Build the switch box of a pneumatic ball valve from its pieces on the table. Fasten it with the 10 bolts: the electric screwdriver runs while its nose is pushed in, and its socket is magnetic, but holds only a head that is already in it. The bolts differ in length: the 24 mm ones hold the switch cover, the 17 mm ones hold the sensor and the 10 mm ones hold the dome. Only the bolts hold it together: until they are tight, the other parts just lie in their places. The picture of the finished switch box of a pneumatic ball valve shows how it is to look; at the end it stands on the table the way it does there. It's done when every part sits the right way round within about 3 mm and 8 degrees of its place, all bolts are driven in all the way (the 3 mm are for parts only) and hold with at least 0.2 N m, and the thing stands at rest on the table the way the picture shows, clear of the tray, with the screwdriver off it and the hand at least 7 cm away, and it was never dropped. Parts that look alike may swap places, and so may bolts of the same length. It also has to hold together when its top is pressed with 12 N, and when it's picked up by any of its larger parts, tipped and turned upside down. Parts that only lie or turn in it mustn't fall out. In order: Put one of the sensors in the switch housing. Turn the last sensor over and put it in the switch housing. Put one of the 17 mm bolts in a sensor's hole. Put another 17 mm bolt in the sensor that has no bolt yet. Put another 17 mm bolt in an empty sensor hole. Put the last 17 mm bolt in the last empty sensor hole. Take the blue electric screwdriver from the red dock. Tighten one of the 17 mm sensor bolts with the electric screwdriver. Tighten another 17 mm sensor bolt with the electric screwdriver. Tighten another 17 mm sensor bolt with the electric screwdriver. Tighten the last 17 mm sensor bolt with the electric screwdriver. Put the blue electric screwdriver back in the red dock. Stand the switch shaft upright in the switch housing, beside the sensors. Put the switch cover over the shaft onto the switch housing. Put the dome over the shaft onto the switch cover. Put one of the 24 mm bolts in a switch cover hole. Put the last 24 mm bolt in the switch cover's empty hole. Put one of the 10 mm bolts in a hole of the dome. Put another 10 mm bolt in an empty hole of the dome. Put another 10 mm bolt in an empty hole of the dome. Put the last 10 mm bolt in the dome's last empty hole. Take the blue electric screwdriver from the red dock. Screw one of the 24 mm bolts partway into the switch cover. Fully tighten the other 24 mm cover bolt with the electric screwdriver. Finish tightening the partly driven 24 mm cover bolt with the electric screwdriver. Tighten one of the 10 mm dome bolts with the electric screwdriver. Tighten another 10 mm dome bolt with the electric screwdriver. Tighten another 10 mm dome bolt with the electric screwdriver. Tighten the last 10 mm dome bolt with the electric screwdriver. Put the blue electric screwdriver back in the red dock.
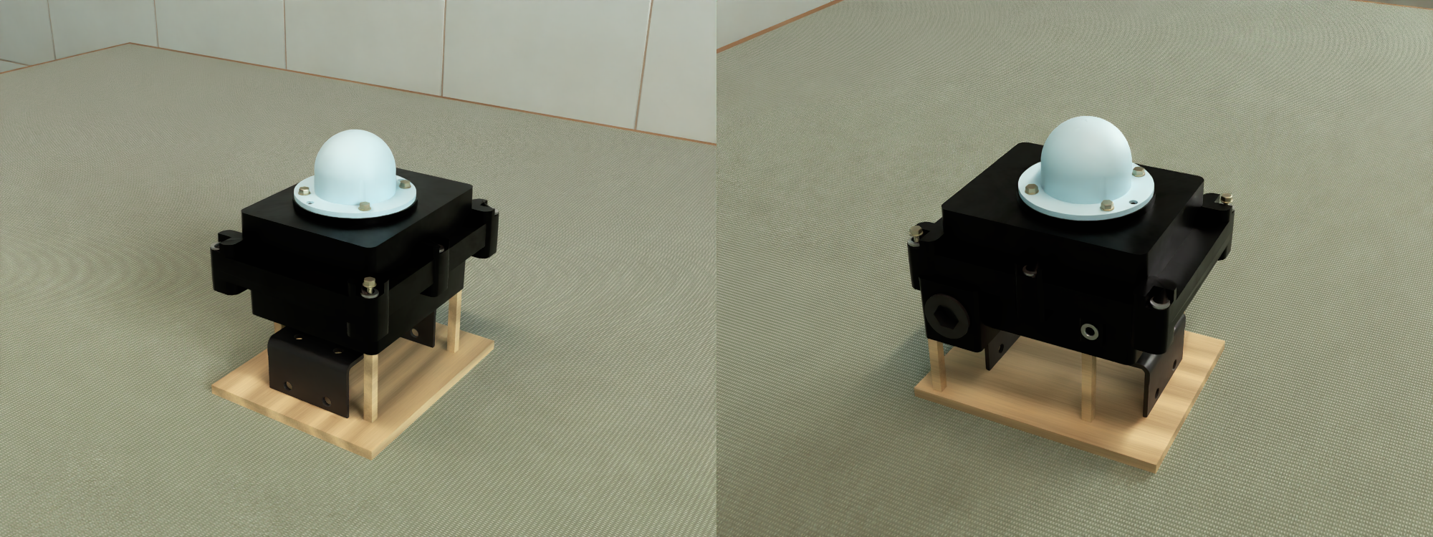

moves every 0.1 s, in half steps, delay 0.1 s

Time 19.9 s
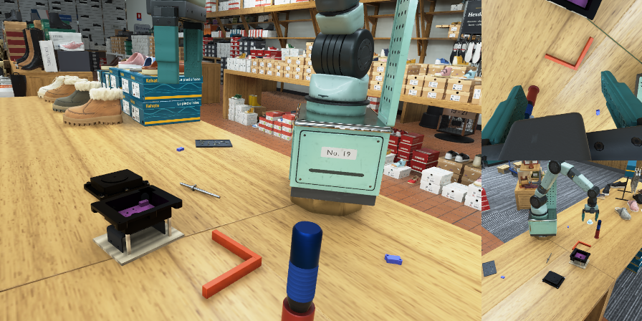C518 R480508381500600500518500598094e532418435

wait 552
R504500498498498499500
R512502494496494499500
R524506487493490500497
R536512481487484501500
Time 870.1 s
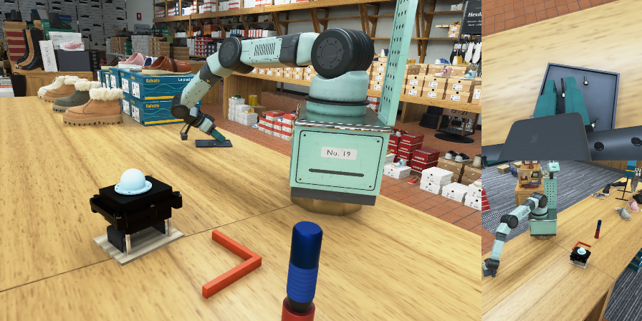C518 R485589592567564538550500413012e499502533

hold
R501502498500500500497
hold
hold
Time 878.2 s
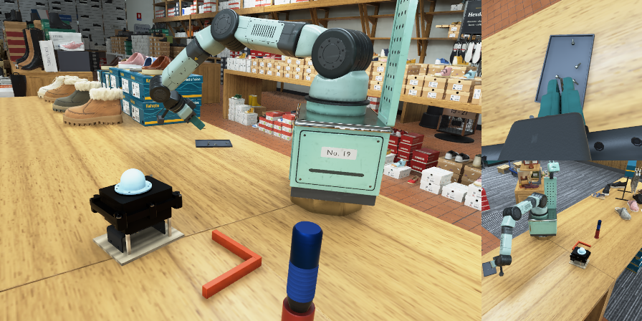C518 R465572576557566549548521415006e493483524

R436468425515502520500
R438470424513502519500
R439470420513502519500
R441470417514502522500
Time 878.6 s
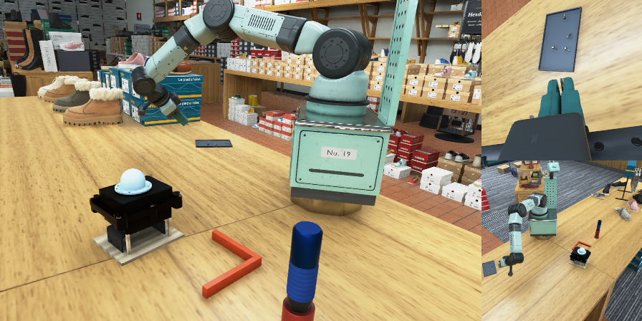C518 R450564558547568557542539418006e488476514

R445470415513502524500
R448472411511502523500
R452474412511504523500
R454476409510504524500
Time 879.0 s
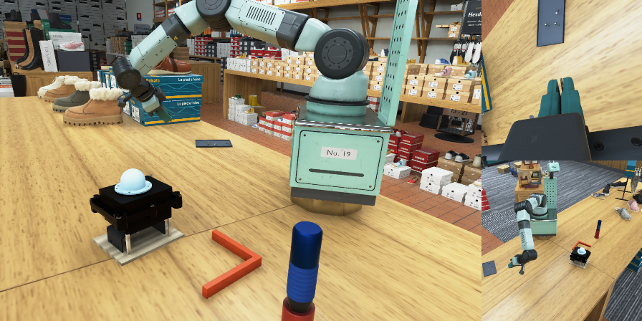C518 R438557540536569562533553422006e484470503

R458476407509504526500
R463480407507504525500
R464482406507504525500
R466482400506504526500
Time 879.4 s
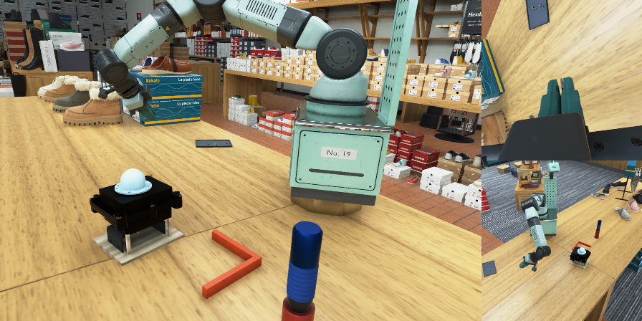C518 R429553521525571566520563425006e481465492

R473484403504504525500
R477486398501504526500
R478486396501504526500
R484488398501506526500
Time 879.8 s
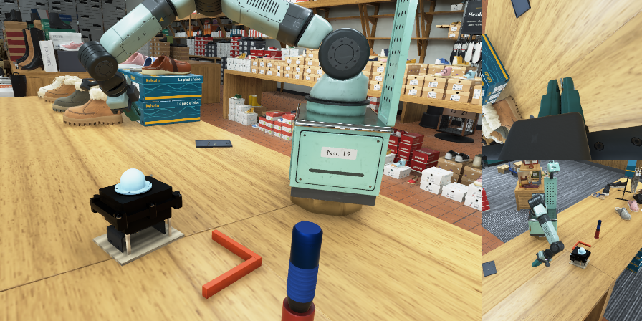C518 R424549502515572568507568427006e480462480

R490488397500506527500
R492490394498506528500
R496492394496506527500
R500494397496506527500
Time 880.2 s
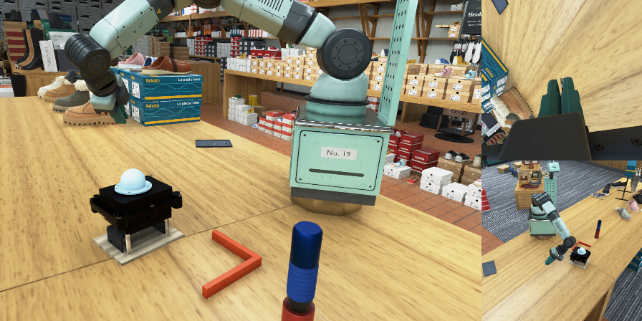C518 R420546477502574567488567427006e481459469

R502496394496506527500
R506496394494506525500
R513498399493506524500
R517498397491506523500
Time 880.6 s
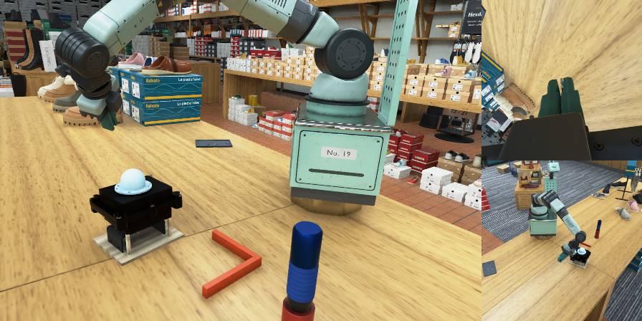C518 R421545454490576565472560425006e482457457

R520500399490508525500
R525502400488508524500
R529506398488508524500
R532506400487508522500
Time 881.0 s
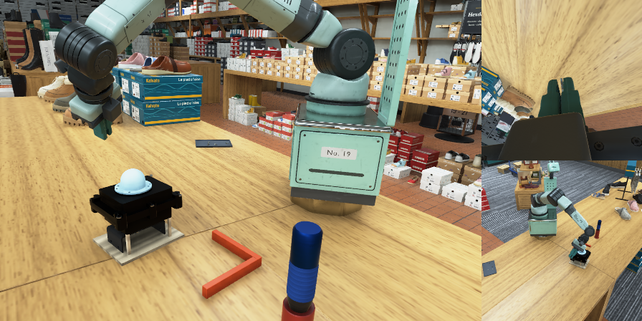C518 R426545432480578560458548423006e485455446

R536508401487508522500e515500454
R541508401485508521500
R546512405485508521500
R549514407483508520500
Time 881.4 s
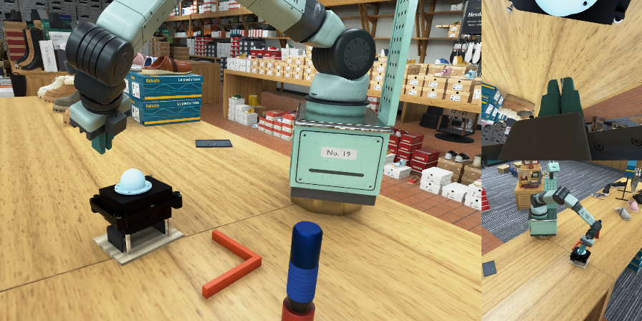C518 R433547411470579553447533422006e489455436

R551516411483508517500
R555522412481510516500
R554524418481510516500
R549528427484508516500
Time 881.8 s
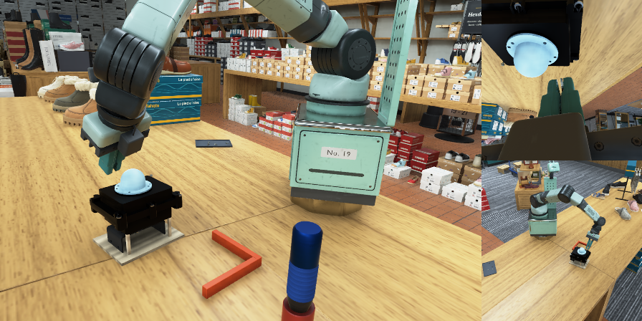C518 R445550392463581545438515423006e494455426

R543530442487506511500
R532530462491504506500
R521528473492502504500
R508520489
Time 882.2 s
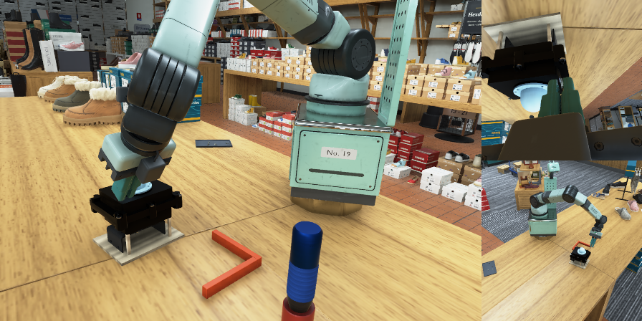C518 R454557379458582539434502425006e498458418

R503514495
hold
R500502500
hold
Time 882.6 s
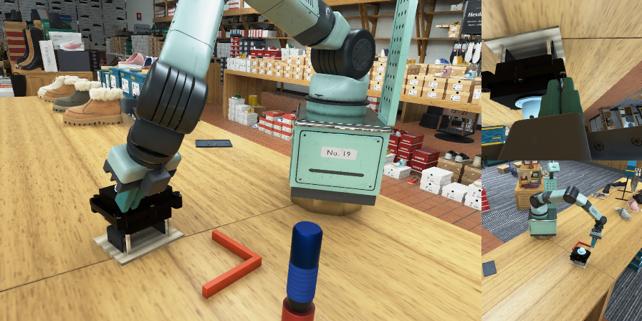C518 R455560378457582538434500425006e498460416

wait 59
R499500502
R498502503502500501500
R495504504503500500500
R494504505
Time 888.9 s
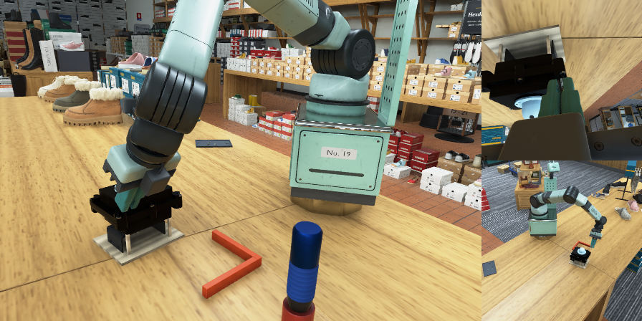C518 R455560378457582538434500425006e498460416

R491502506502500497500
R490504507
R491506509504500498500
R493506507
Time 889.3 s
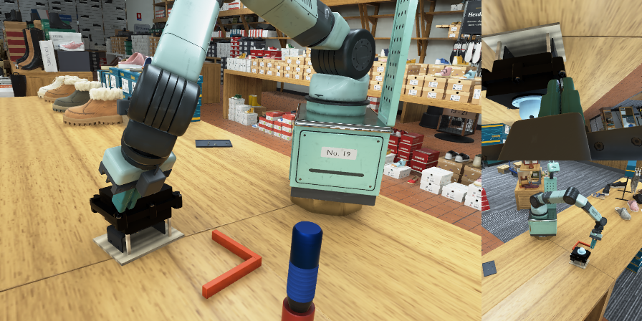C518 R453561379458582540434502425006e497461417

R495506504
R496506502501500498500
R498506503
R499504502
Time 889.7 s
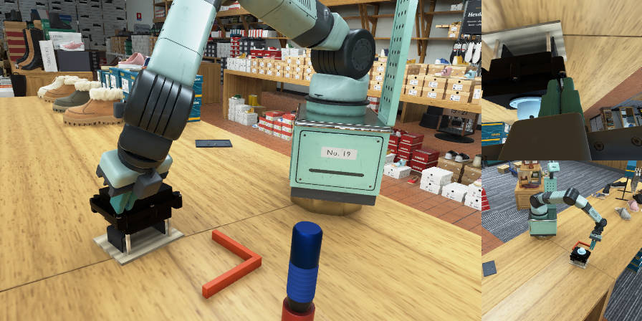C518 R452562380459582541434504425006e496463417

R500504500
hold
R500502500
R500502500
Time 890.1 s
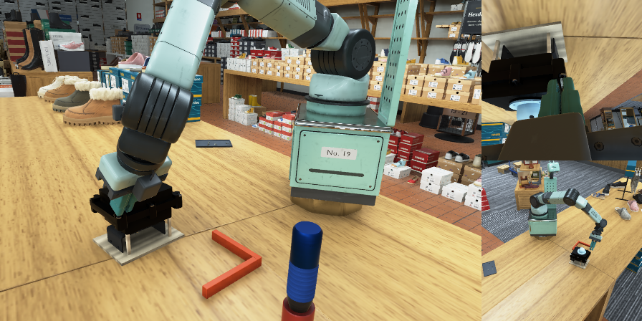C518 R452563381459582541434505425006e496463416

hold
hold
hold
R500502500
hold
hold
R500502500
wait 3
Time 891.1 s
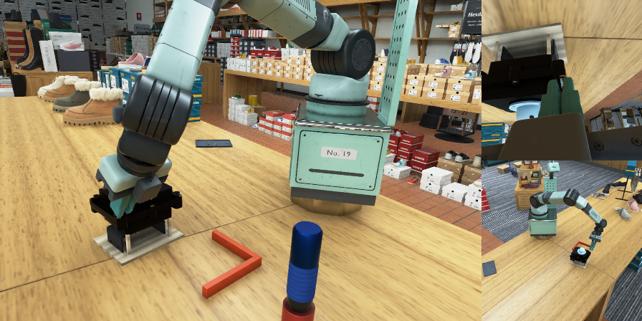C518 R452564380459582541434505425006e496464416

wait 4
Re516492484
hold
R500500500
hold
hold
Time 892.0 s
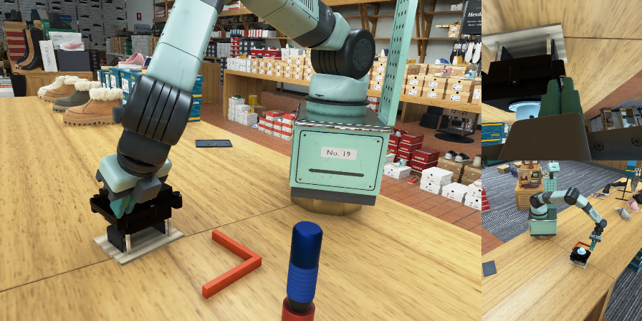C518 R452564380459582541434505425006e498463414

R500500500
hold
hold
hold
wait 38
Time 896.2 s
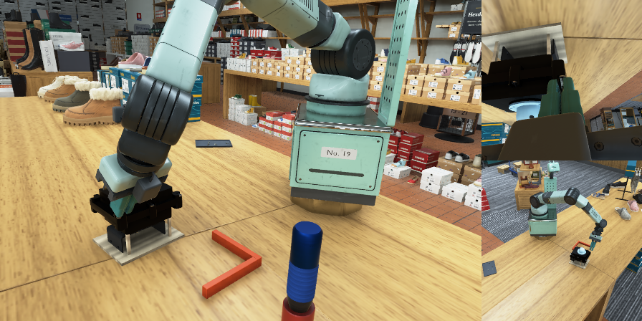C518 R452564380459582541434505425006e498463414

hold
hold
hold
hold
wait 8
